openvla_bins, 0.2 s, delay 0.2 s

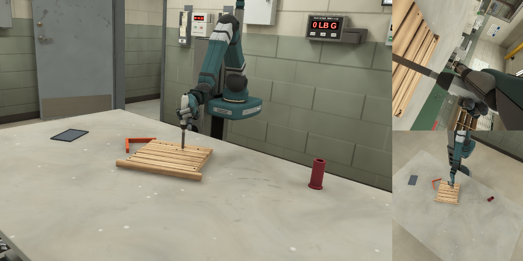R -94 -45 1286, -86 41 -32, 42 19 -89, 0, tips 65 96 79, 21 32 68, 4 34 60. Base. Camera 501, 6 -95 -29

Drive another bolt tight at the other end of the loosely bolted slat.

128 129 128 128 128 128 0 128 128 128 128 128 128 128 128 128 128 128 128
